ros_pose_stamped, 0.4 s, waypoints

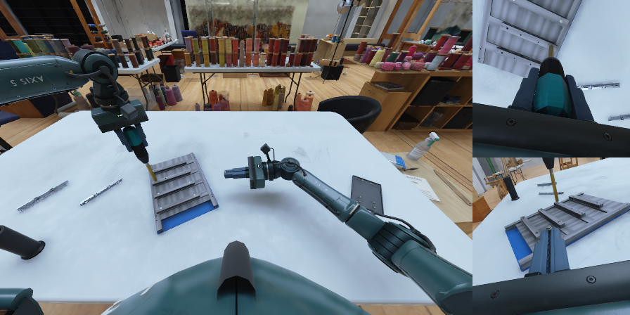R 480 30 85, -1 99 -12, 100 0 0, 2. L 495 303 201, -1 0 -100, -60 80 0, 33. Base. Head 0 42. Camera 113 0 492, 74 0 -67, 0 -100 0
right_pose: {position: {x: 0.4801, y: 0.0296, z: 0.0849}, orientation: {x: -0.529, y: -0.529, z: -0.467, w: 0.471}}
right_gripper: {position: 0.0016}
left_pose: {position: {x: 0.4952, y: 0.3026, z: 0.2007}, orientation: {x: 0.315, y: -0.949, z: 0.000, w: 0.003}}
left_gripper: {position: 0.0334}
base: {forward: 0.0000, left: 0.0000, turn_left: 0.000}
head: {pan: 0.001, tilt: 0.732}

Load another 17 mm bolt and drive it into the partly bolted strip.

right_pose: {position: {x: 0.4797, y: 0.0296, z: 0.0848}, orientation: {x: -0.529, y: -0.529, z: -0.467, w: 0.471}}
right_gripper: {position: 0.0000}
left_pose: {position: {x: 0.4953, y: 0.3017, z: 0.2103}, orientation: {x: 0.315, y: -0.949, z: 0.000, w: 0.003}}
left_gripper: {position: 0.0002}
base: {forward: 0.0004, left: -0.0003, turn_left: 0.000}
